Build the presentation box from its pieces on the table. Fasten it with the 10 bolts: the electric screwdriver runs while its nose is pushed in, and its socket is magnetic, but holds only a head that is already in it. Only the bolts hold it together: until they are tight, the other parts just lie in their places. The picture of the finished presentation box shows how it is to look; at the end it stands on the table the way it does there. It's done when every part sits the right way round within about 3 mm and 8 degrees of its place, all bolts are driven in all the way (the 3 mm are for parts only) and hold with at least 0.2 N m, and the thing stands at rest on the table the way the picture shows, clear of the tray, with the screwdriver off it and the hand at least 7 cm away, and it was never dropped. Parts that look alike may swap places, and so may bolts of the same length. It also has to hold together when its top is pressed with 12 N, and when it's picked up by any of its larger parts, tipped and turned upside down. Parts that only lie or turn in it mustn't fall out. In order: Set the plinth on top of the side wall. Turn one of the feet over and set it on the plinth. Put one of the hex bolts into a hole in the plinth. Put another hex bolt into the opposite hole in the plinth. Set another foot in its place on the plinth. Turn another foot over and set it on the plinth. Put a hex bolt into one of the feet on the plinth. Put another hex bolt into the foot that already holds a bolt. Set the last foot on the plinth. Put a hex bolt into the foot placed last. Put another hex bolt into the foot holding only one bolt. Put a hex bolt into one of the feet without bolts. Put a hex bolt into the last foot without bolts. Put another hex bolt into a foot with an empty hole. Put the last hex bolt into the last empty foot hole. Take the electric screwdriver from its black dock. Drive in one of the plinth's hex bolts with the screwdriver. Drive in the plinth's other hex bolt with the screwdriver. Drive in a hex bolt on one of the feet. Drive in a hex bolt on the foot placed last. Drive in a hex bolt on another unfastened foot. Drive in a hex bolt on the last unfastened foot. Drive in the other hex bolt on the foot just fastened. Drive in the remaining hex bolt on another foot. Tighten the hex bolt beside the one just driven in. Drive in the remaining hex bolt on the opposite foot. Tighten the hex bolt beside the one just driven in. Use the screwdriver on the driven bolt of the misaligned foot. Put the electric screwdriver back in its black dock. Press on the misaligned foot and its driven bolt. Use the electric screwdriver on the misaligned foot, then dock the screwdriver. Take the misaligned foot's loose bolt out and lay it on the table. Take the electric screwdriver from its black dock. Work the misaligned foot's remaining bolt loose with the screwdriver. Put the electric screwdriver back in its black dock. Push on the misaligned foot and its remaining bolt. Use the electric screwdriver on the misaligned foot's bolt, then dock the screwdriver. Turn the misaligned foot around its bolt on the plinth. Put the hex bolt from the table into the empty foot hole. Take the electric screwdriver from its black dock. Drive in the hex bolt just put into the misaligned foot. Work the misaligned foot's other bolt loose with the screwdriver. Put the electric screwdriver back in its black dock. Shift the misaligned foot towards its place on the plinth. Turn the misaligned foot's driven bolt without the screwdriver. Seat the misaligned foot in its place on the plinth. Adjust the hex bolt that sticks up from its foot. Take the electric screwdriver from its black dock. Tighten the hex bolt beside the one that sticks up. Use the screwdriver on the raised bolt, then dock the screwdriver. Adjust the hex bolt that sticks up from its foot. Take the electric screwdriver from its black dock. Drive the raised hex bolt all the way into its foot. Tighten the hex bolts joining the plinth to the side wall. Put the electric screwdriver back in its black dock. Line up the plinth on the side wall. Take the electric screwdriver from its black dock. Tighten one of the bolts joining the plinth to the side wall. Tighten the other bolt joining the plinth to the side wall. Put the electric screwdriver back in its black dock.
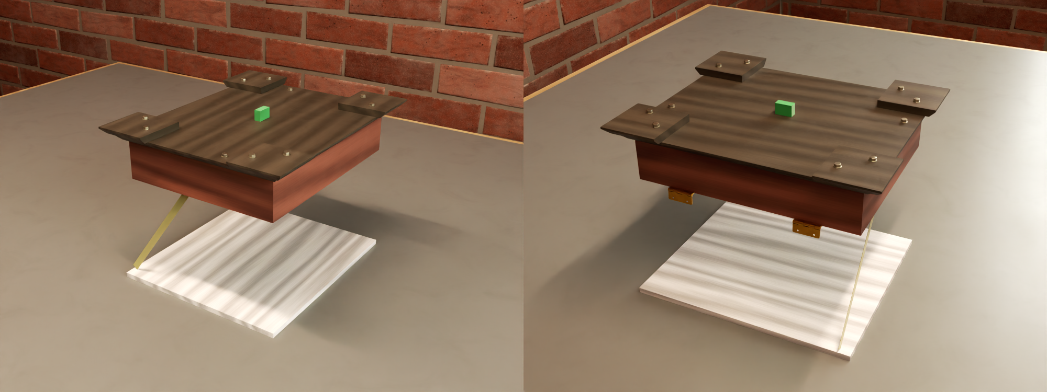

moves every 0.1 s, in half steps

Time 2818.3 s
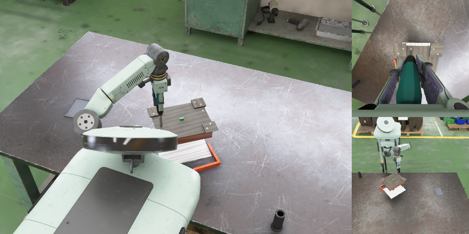C544 R478773559500600500472500596027e418745500

hold
R500498500
hold
hold
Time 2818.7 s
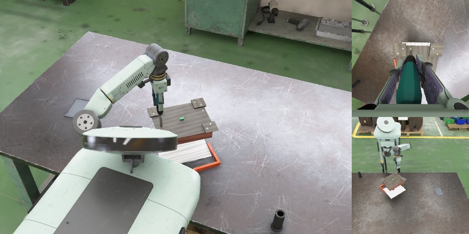C544 R478773559501600500472500596027e417745500

hold
hold
hold
hold
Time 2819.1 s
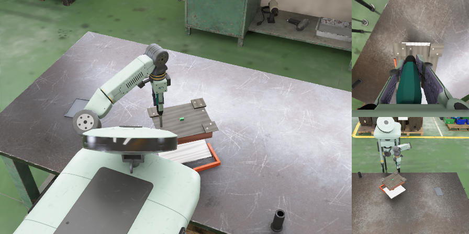C544 R478773559501600500472500596027e417745500

hold
hold
hold
hold
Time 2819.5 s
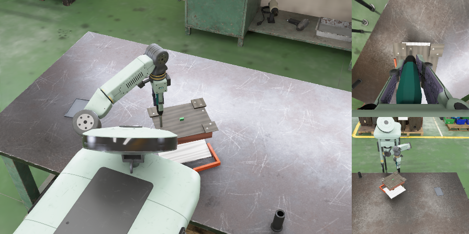C544 R478773559501600500472500596027e417745500

hold
hold
hold
hold
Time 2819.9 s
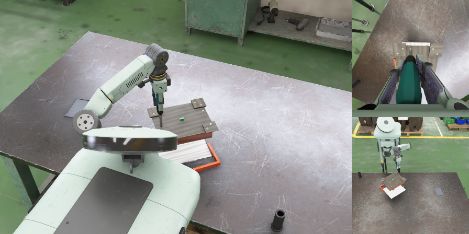C544 R478773559501600500472500596027e417745500

hold
hold
hold
hold
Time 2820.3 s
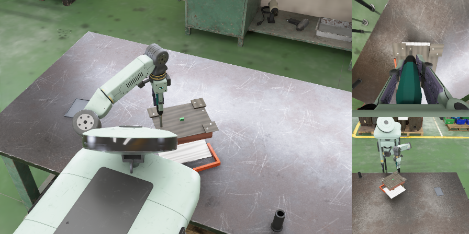C544 R478773559501600500472500596027e417745500

hold
hold
hold
hold
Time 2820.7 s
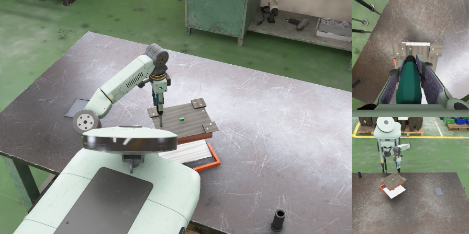C544 R478773559501600500472500596027e417745500

hold
hold
hold
hold
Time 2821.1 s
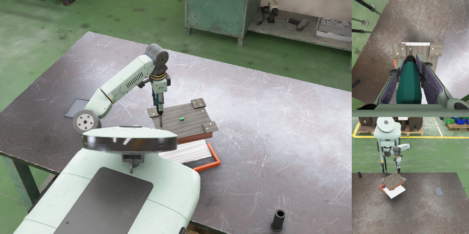C544 R478773559501600500472500596027e417745500

hold
hold
hold
hold
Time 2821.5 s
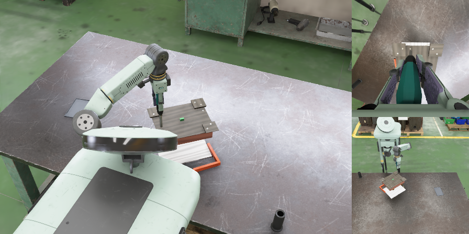C544 R478773559501600500472500596027e417745500

hold
hold
hold
hold
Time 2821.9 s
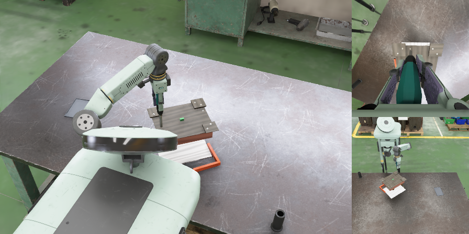C544 R478773559501600500472500596027e417745500

hold
hold
hold
hold
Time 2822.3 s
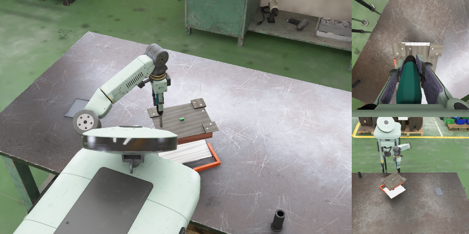C544 R478773559501600500472500596027e417745500

hold
hold
hold
hold
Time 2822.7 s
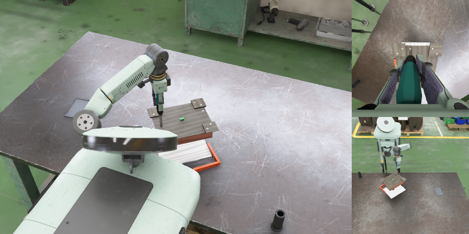C544 R478773559501600500472500596027e417745500

hold
hold
hold
hold
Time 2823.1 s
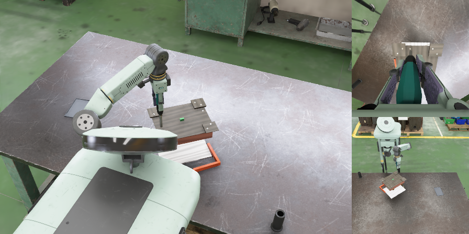C544 R478773559501600500472500596027e417745500

hold
hold
hold
hold
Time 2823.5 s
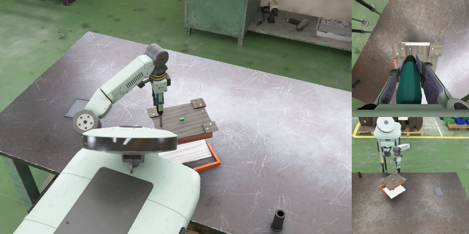C544 R478773559501600500472500596027e417745500

hold
hold
hold
hold
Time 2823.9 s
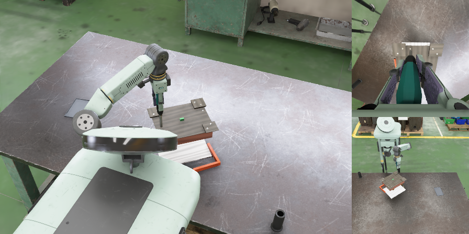C544 R478773559501600500472500596027e417745500

hold
hold
hold
hold
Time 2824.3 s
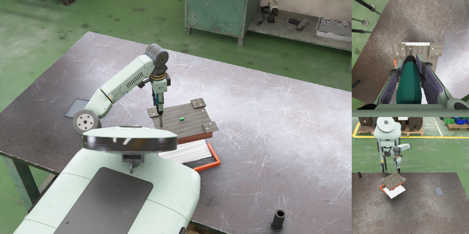C544 R478773559501600500472500596027e417745500

hold
hold
hold
R505496503
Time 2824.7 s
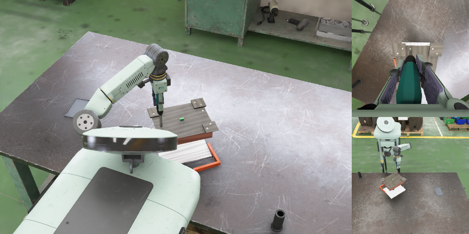C544 R478773559501600500472500596027e417745500

R511492506
R527492518498498500500
R546492531500496500500
R566494543500496500500
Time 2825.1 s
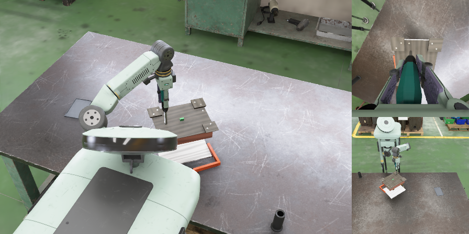C544 R485772563501600499470501595027e423744504

R578496550502496502500
R580498551502496500500
R582498553502496500500
R582498555502496500500
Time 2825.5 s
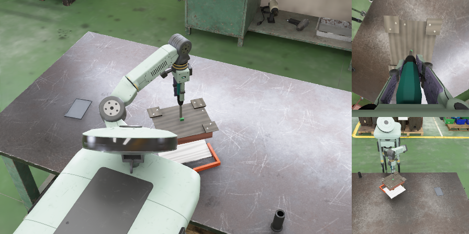C544 R502772574500600499467501594027e439742514

R584498553502496500500
R584498553502496500500
R580500551502496500500
R573502548502494500500
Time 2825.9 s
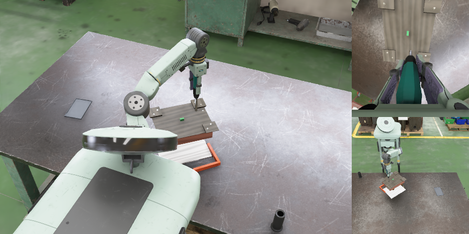C544 R519772584500600499464501593027e460743522

R562504542502494500500
R546506529
R525506516502496500500
R510504509
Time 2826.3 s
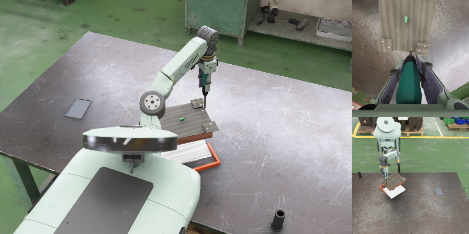C544 R527773589500600499462501592027e474746524

hold
hold
hold
hold
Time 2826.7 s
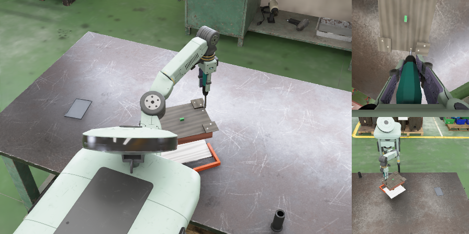C544 R527774590500600499461501592027e474746525

hold
hold
hold
hold
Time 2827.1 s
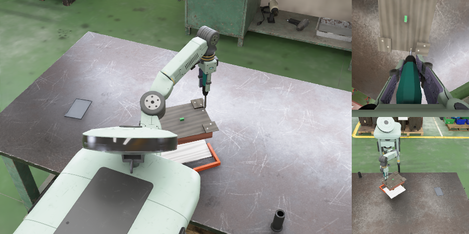C544 R527774590500600499461501592027e474746525

hold
hold
hold
hold
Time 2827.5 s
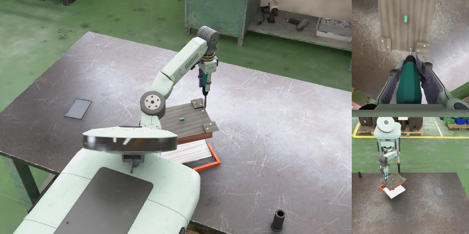C544 R527774590500600499461501592027e474746525

hold
hold
hold
hold
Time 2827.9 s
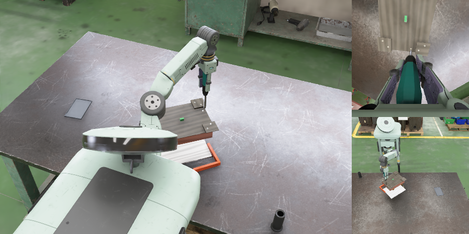C544 R527774590500600499461501592027e474746525

hold
hold
hold
hold
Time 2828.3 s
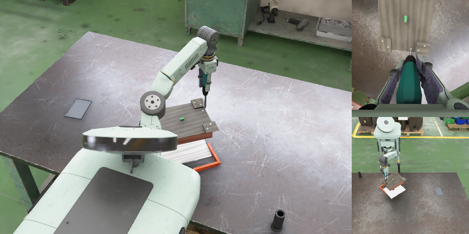C544 R527774590500600499461501592027e474746525

hold
hold
hold
hold
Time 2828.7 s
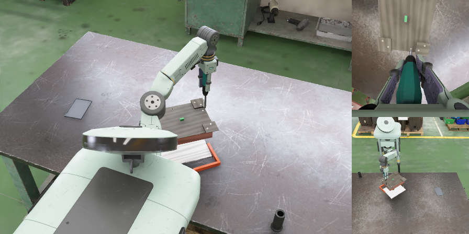C544 R527774590500600499461501592027e474746525

hold
hold
hold
hold
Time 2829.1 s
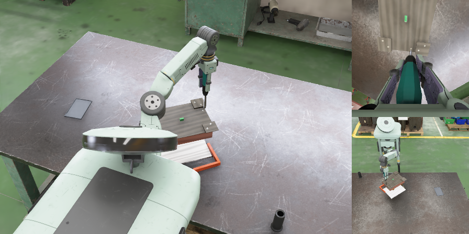C544 R527774590500600499461501592027e474746525

hold
hold
hold
hold
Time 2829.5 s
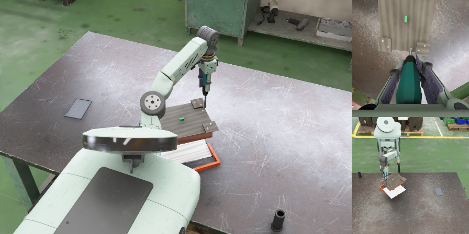C544 R527774590500600499461501592027e474746525

hold
hold
hold
hold
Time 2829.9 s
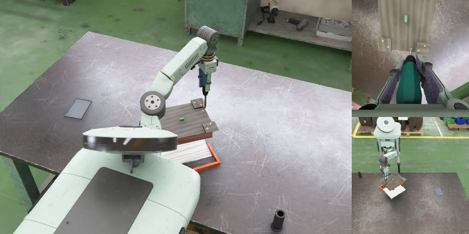C544 R527774590500600499461501592027e474746525

hold
hold
hold
hold
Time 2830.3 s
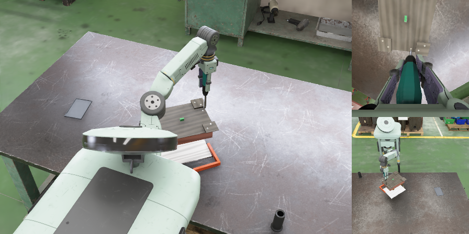C544 R527774590500600499461501592027e474746525

hold
hold
hold
hold
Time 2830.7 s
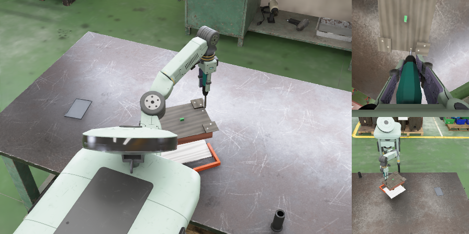C544 R527774590500600499461501592027e474746525

hold
hold
hold
hold
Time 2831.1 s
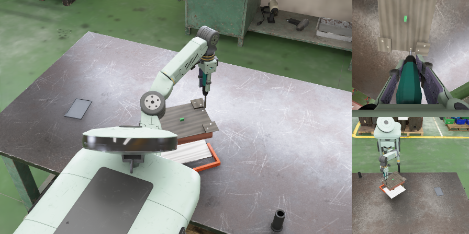C544 R527774590500600499461501592027e474746525

hold
hold
hold
hold
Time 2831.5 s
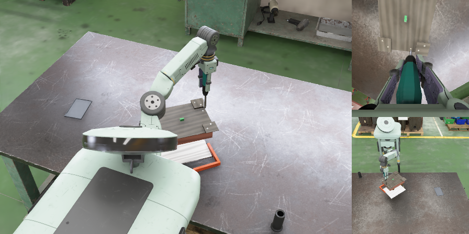C544 R527774590500600499461501592027e474746525

hold
hold
hold
hold
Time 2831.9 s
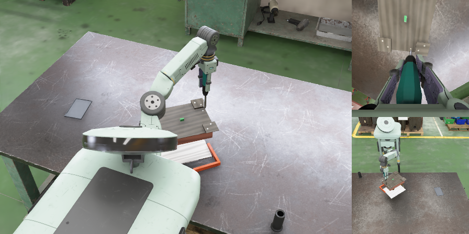C544 R527774590500600499461501592027e474746525

hold
hold
hold
hold
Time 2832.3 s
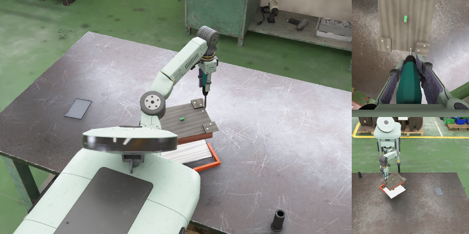C544 R527774590500600499461501592027e474746525

hold
hold
hold
hold
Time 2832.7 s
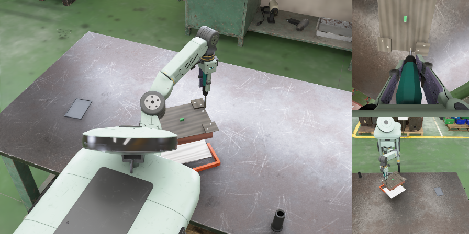C544 R527774590500600499461501592027e474746525

hold
hold
hold
hold
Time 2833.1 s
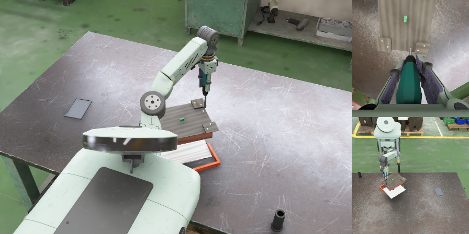C544 R527774590500600499461501592027e474746525

hold
hold
hold
hold
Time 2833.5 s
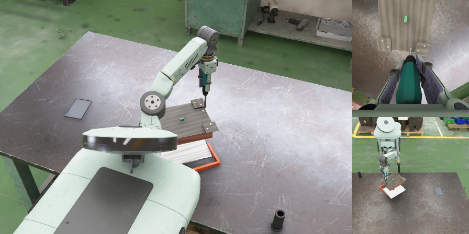C544 R527774590500600499461501592027e474746525

hold
hold
hold
hold
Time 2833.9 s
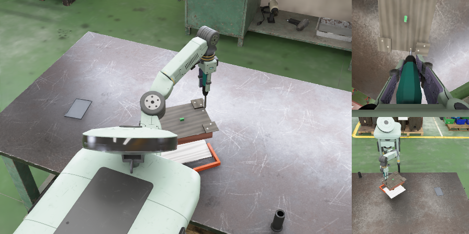C544 R527774590500600499461501592027e474746525

hold
hold
hold
hold
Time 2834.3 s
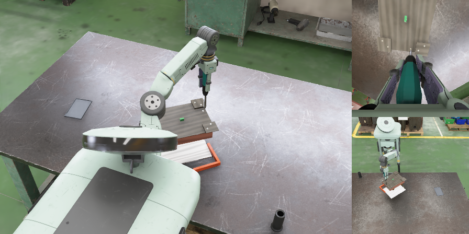C544 R527774590500600499461501592027e474746525

hold
hold
hold
hold
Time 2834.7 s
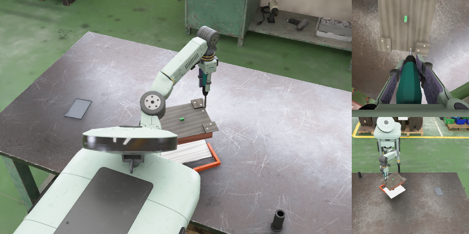C544 R527774590500600499461501592027e474746525

hold
hold
hold
hold
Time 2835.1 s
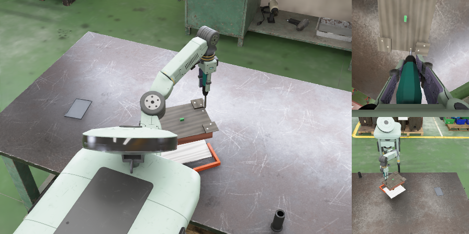C544 R527774590500600499461501592027e474746525

hold
hold
hold
hold
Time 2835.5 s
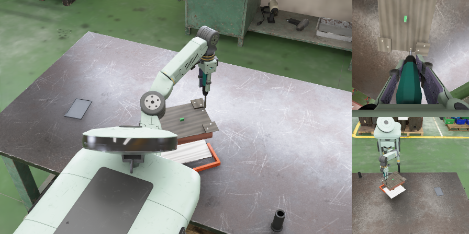C544 R527774590500600499461501592027e474746525

hold
hold
hold
hold
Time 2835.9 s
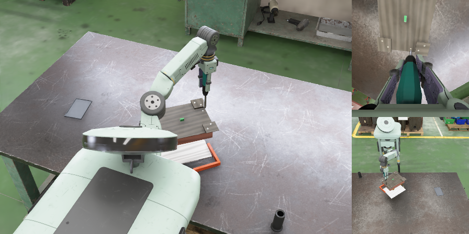C544 R527774590500600499461501592027e474746525

hold
hold
hold
hold
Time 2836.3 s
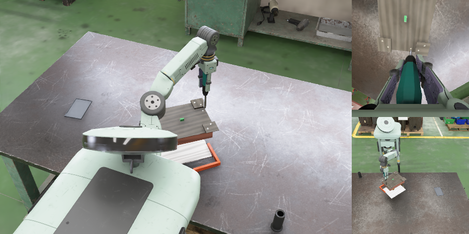C544 R527774590500600499461501592027e474746525

hold
hold
hold
hold
